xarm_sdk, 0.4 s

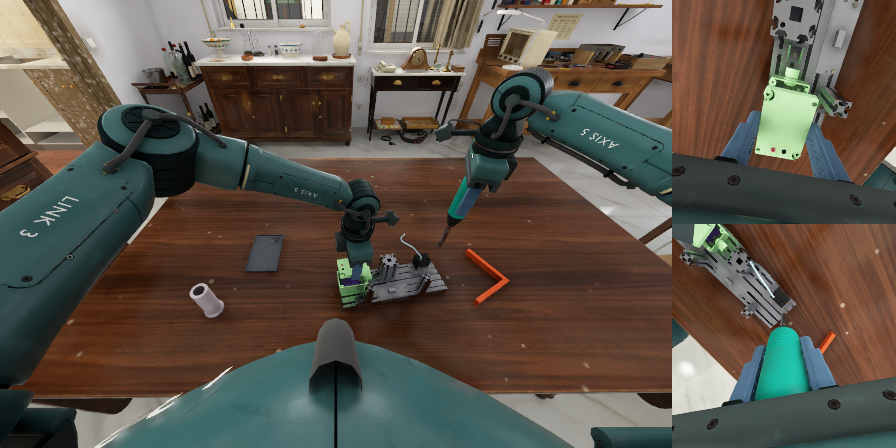R 479 -270 270, 1 1 -100, 94 -35 0, 36. L 434 -44 107, 0 0 -100, -99 -15 0, 50. Base. Head 0 45. Camera 111 0 577, 71 0 -71, 0 -100 0
right.set_servo_cartesian([479.0, -270.3, 269.9, 179.8, -0.7, 69.7])
right.set_gripper_position(278)
left.set_servo_cartesian([434.2, -44.3, 107.3, -179.8, 0.2, -81.5])
left.set_gripper_position(387)
base.move(0.0, 0.0, 0.0)
head.move(0.0, 45.1)

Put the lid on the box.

right.set_servo_cartesian([479.0, -270.1, 271.6, 179.7, -0.7, 69.7])
right.set_gripper_position(3)
left.set_servo_cartesian([433.1, -45.7, 79.1, -180.2, -0.3, -81.5])
left.set_gripper_position(311)
